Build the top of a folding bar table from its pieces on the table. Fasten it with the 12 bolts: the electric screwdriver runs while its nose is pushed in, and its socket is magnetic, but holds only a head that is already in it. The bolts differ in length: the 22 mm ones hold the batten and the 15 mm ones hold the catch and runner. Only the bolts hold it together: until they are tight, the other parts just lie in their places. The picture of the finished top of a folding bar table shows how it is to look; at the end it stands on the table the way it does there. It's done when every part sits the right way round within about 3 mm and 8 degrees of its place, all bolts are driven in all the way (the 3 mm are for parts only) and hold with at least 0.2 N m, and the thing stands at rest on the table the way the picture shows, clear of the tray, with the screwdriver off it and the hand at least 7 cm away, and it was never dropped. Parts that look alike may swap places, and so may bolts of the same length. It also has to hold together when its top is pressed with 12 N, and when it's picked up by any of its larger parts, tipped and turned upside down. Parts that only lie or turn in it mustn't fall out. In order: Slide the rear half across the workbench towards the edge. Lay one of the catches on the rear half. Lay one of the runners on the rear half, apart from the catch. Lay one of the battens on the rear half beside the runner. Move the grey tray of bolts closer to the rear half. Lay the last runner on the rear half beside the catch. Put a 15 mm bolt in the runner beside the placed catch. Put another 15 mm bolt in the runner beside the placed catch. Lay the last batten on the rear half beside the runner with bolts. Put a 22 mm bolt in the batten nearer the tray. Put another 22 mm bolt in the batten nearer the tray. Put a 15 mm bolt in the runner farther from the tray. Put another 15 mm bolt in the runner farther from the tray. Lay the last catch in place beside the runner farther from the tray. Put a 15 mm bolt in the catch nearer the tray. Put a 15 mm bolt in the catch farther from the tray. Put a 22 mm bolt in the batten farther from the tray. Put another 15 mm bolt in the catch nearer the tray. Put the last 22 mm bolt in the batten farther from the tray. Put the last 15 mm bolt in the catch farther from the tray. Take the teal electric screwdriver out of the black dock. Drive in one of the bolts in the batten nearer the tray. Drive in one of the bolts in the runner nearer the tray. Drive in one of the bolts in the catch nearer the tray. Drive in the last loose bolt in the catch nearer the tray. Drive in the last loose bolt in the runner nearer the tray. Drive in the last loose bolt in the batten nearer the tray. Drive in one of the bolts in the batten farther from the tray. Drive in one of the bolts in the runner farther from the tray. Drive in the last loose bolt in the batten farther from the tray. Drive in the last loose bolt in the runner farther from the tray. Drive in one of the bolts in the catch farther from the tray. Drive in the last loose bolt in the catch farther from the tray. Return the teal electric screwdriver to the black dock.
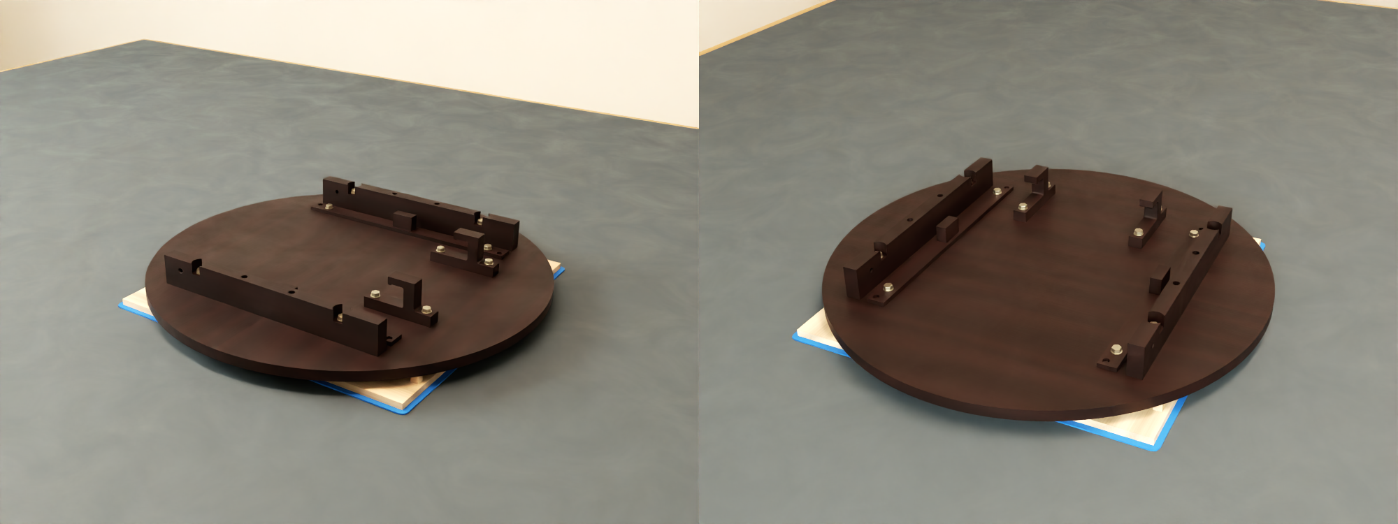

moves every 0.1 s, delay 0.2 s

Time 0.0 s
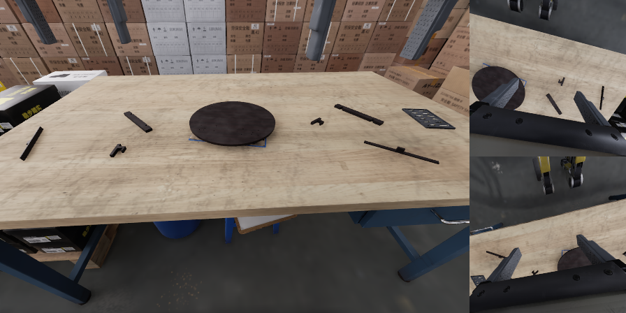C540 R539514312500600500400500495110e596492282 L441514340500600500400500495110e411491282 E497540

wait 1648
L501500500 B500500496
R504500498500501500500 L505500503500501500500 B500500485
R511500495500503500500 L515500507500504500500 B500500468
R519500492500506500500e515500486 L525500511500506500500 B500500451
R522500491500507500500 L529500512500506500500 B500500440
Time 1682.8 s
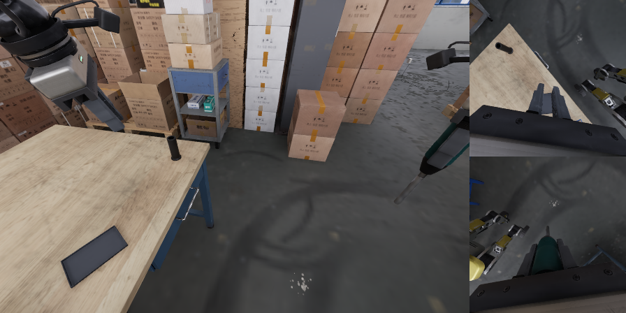C540 R590553311500600501580500560036e621513248 L445545329515595526542518411017e381522279 E511540

R492499507500497500500 L491500495500497500500 B500500521
R491499508500497500500 L489500494500497500500 B499500528
R489498509500497500500 L488500494500497500500 B499500535
R489499509500497500500 L488500494500497500500 B499500540
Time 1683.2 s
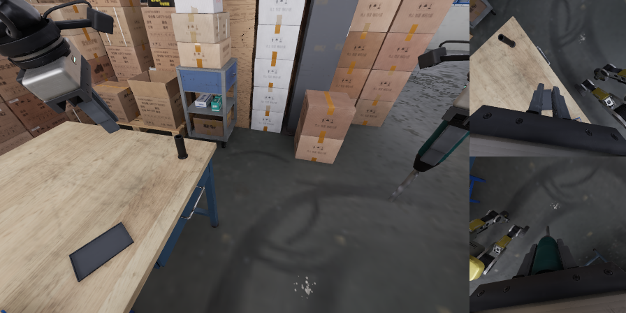C540 R588554314500600500578500563036e620512251 L442545327514595527545518412017e380523276 E511540

R490499508500497500500 L489500494500498500500 B500500546
R491499508501497500500 L490500494500498500500 B500500551
R491499508 L491500494500497500500 B500500557
R491499507500498500500 L491500494500497500500 B500500562
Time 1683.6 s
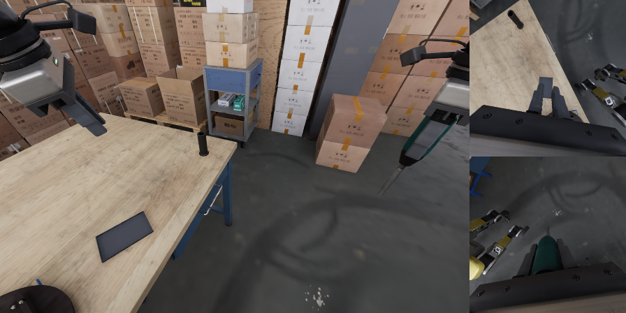C540 R583553318500600501575500566036e617511255 L437545325513595528548518414017e377525272 E511540

R491499506500497500500 L491500495500498500500 B500500566
R492499506 L492500495500498500500 B500500570
R493498505500498500500 L493500495500498500500 B500500574
R493498505500498500500 L493500496499498500500 B500500577
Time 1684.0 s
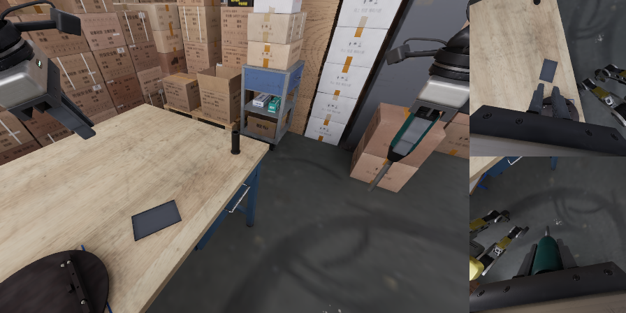C540 R580554321500600501573500568036e615511259 L434545323512595528551518416017e376526269 E511540

R494499504 L494500496499498500500 B500500579
R495499504500499500500 L495500497 B500500581
R496499503 L496500497500499500500 B500500583
R496499502501499500500 L496500497 B500500585
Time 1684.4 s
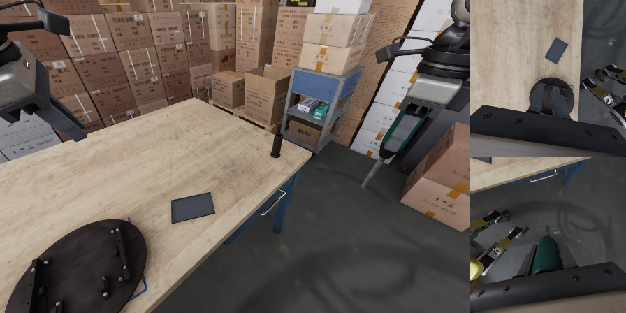C540 R577553323500600500571500570036e613510261 L431545321511595528553518417017e375527266 E511540

R497499501501499500500 L497500498500499500500 B500500585
R498499501 B500500585
B500500584
R500499499 B500500583
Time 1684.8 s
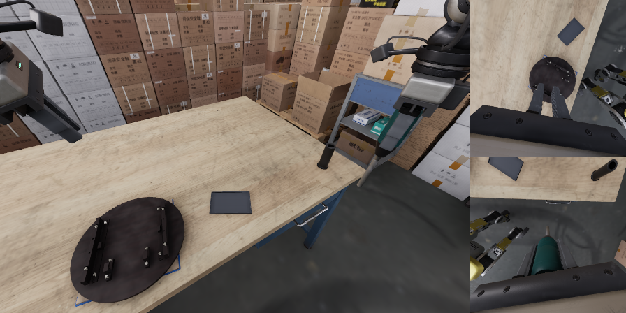C540 R576553324500600501571500571036e612510262 L430545320511595528554518418017e375528265 E511540

R502499498 L501500500 B500500582
L502499500 B500500580
R503499498 L503500501500501500500 B500500577
R504499497500501500500 L503500503 B500500574
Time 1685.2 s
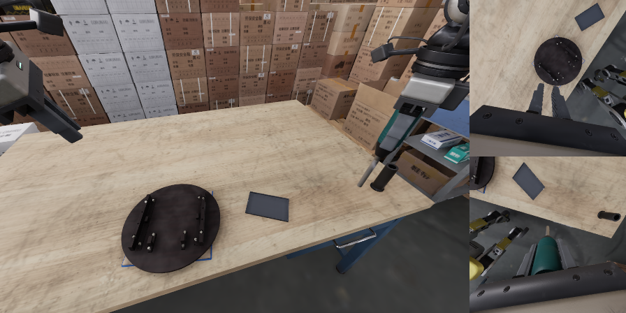C540 R577553324499600501571500571036e613510262 L431545320511595528554518418017e375527266 E511540

R505498496500502500500 L504500503500501500500 B500500570
R505498495 L505500503500502500500 B500500566
R506499495500502500500 L506500504 B500500562
R507499495 L507500504500502500500 B500500558
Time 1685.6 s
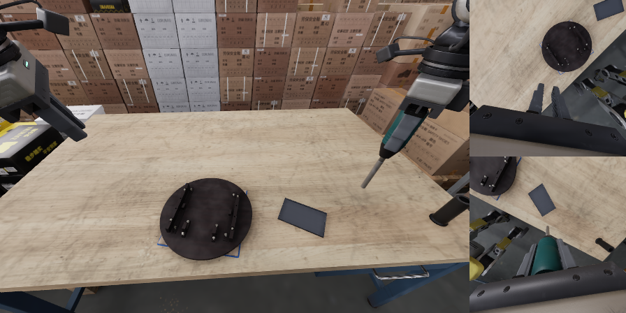C540 R579553322500600501572500570036e614511260 L432545322512595528553518417017e375527267 E511540

R507499494500502500500 L507500504500502500500 B500500552
R508499493500502500500 L508500505500502500500 B500500547
R509499493500502500500 L509499505500502501500 B500500541
R509499493500503500500 L510500505500503501500 B500500535
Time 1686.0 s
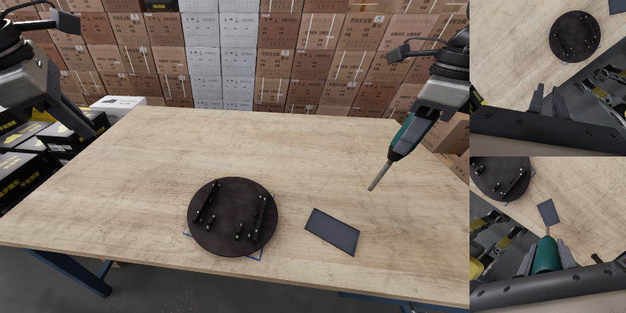C540 R582553320500600501574500567036e616511257 L436545324513595527550518415017e377525270 E511540

R509499492500503500500 L510500505500503500500 B500500528
R509499491500503500500 L510500506500503499500 B500500522
R510499491500503500500 L511500506500503500500 B500500515
R510499491500503500500 L511500506500503500500 B500500509
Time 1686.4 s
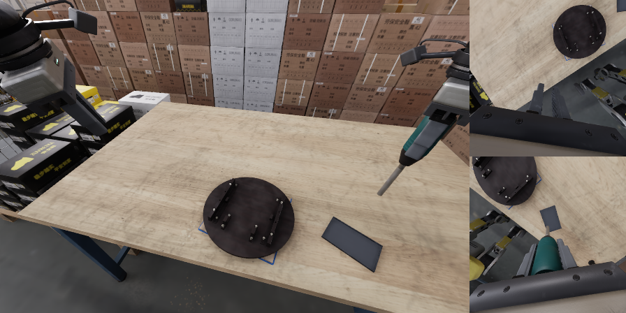C540 R586553316500600500577500564036e619512253 L440545326514595527546518413017e379524275 E511540

R510499490500503500500 L511500505500503500500
R509499491500503500500e505499489 L510500504501503500500
R507499494 L507499504
R504499496 L504500502500501500500
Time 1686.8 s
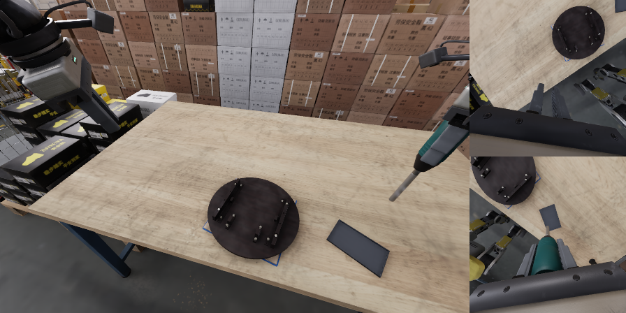C540 R590554312500600501580500561036e621513248 L445545328515595526542518411017e381522278 E511540

L502500501
hold
hold
L499500500
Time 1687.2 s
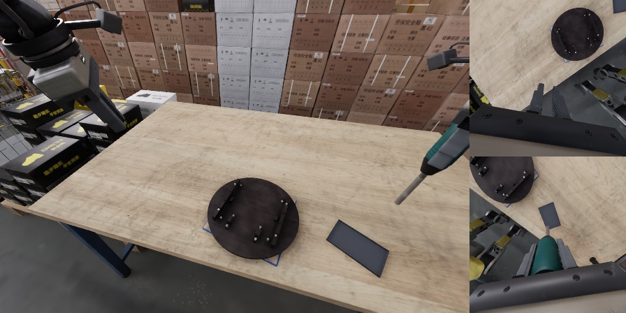C540 R591554311500600500580500560036e622513247 L446545329515595526542518411017e382522280 E511540

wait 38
R499498500 L501499500
R497498502 L503497500
R491499505 L510497500500501499500
R484501510 L519500500500502497500
R477504516 L530505500499503496500
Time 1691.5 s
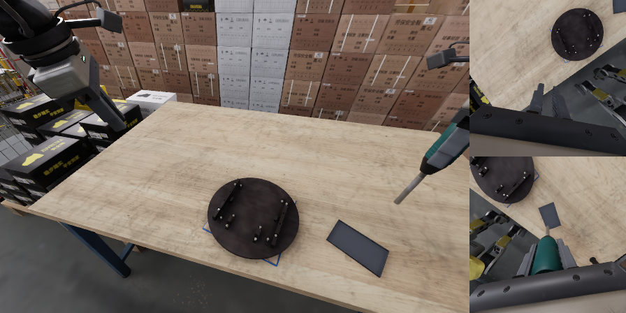C540 R590553312500600501580500560036e621513249 L447545329515595526542518411017e382521281 E511540

R471508521 L539509499499504495500
R467513525 L545514498499504495493
R464517527 L547519496499505494500
R462520527 L548522495499505493496e517500520
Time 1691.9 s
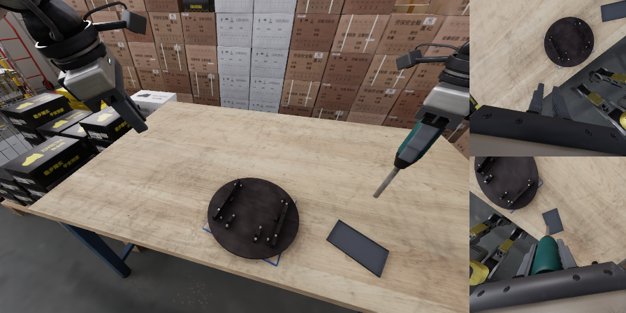C540 R579556319500600500580500560036e615512260 L461547329522594524538515409014e388520289 E511540

R461522526 L547524496499505493500
R461524525e472505530 L547524497499505493500
R463527524 L546525497500506493500
R467530523 L545525498500505492500
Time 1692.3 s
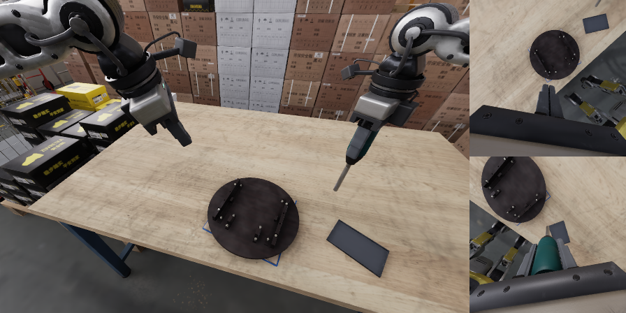C540 R563566331500600500580500560036e603514274 L482557327532593520532509406000e397521298 E511540

R473533520 L545524499500505492500
R479535516 L546525500500505493500
R486536512 L545528499500505493500
R492533508 L543531498500505493500
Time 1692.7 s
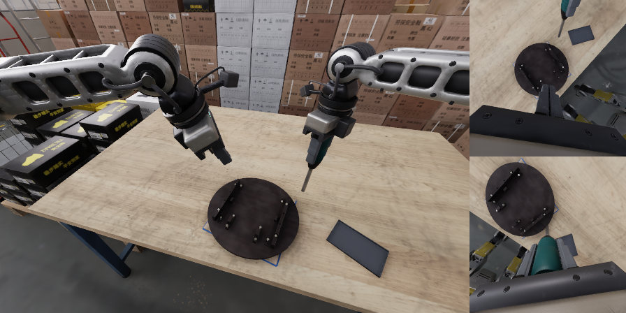C540 R549580341500600500580500560036e592521284 L502568326543589517525506403000e409527307 E511540

R496528504 L541532498500505493500e526519512
R499520501e497508502 L537535498500505492500
R500511500 L534538498500505492500
R500503500 L529541497501504493500
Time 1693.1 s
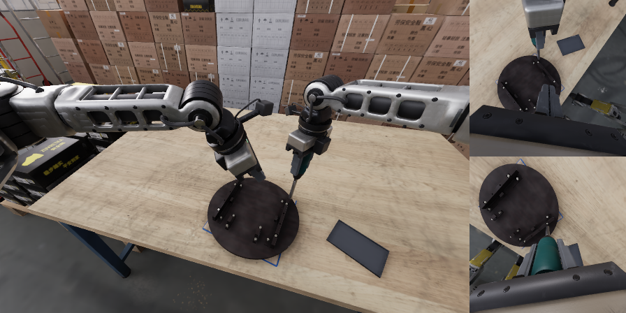C540 R546592344500600500580500560036e589526286 L520580324553584512518503402000e420533313 E511540

L524546497501504493500
L519547498501505493500
L512547500501505493500
L507544502501504493500
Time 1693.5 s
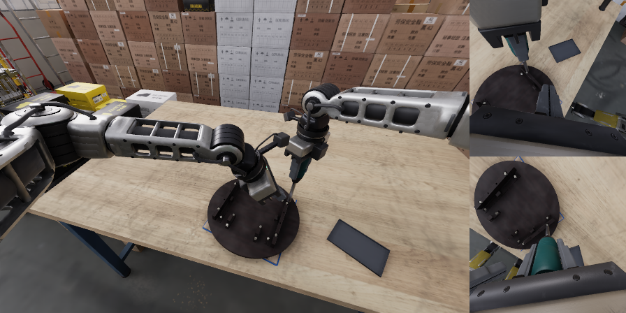C540 R546595344500600500580500560036e589526286 L532599323562578508511501401000e427547314 E511540

L505541502501503494500
L502536501500502496500
L500530501500501498500e504512495
L499522501501501499500
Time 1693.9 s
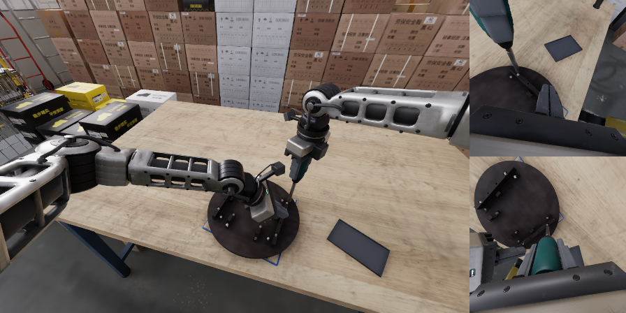C540 R546595344500600500580500560036e589526286 L536617323569572504505500400000e429559311 E511540

L500514499
L500508499
hold
hold
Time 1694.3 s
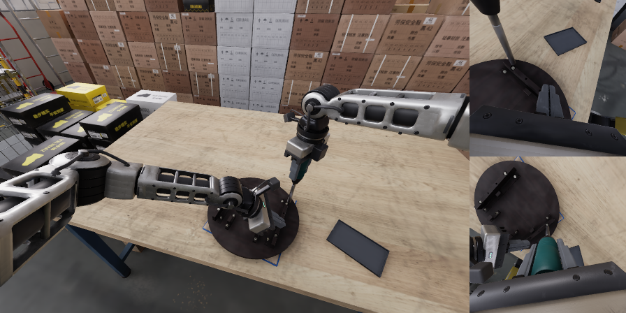C540 R546596344500600500580500560036e589527287 L536627323570571504504501400000e431562310 E511540

hold
hold
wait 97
L500501501
L500503501
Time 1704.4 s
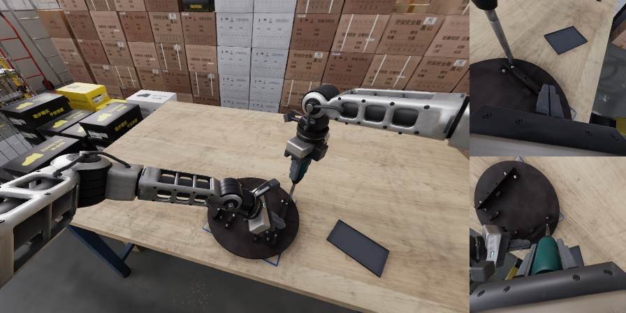C540 R546596344500600500580500560036e589527287 L536627323570571504504501400000e431562310 E511540

L499506501
L499507501
L500506501
L501505501
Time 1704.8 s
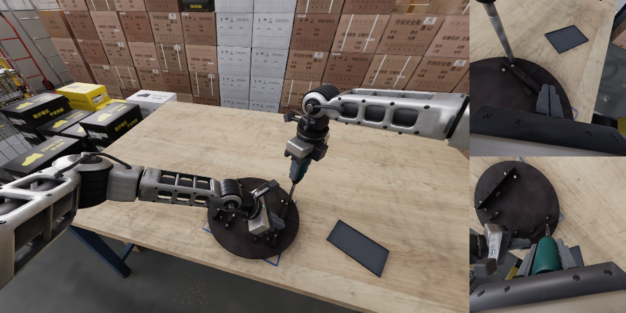C540 R546596344500600500580500560036e589527287 L536629323570571504504501400000e431563309 E511540

hold
L500503501
hold
hold
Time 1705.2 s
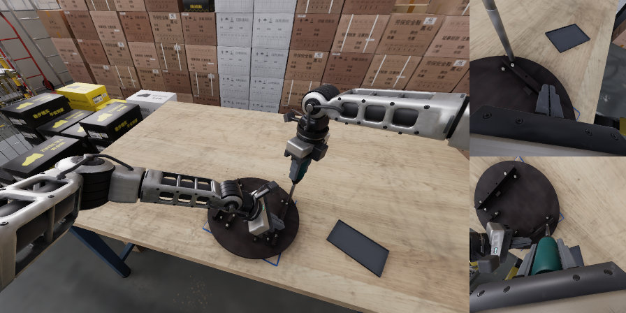C540 R546596344500600500580500560036e589527287 L536630324571571504504501400000e432564309 E511540

hold
hold
hold
hold
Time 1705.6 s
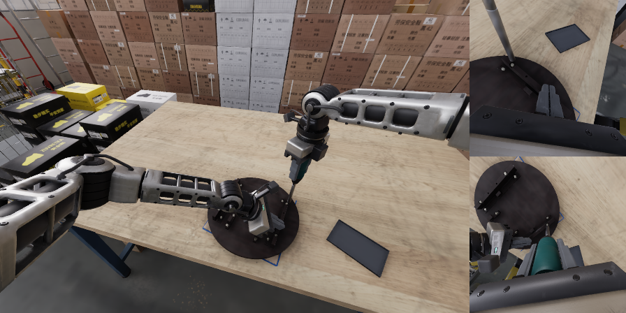C540 R546596344500600500580500560036e589527287 L536630324571571504504501400000e432564309 E511540

hold
hold
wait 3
L499504500
hold
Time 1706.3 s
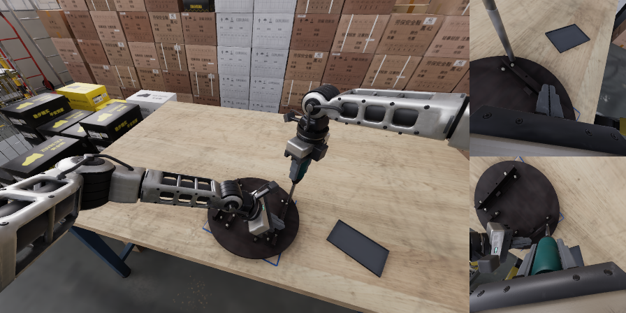C540 R546596344500600500580500560036e589527287 L536630324571570504504501400000e432564309 E511540

hold
L499505499
hold
hold
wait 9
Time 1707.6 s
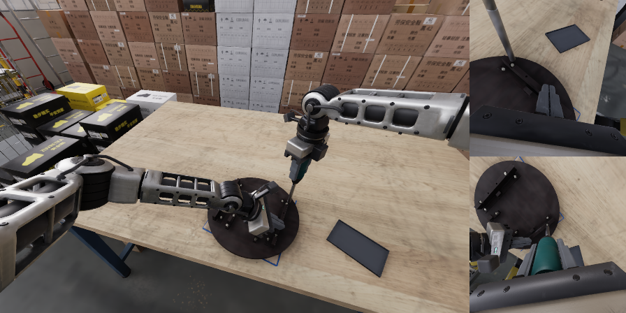C540 R546596344500600500580500560036e589527287 L536630324571570504504501400000e432564309 E511540

hold
L498505499499500501500
hold
hold
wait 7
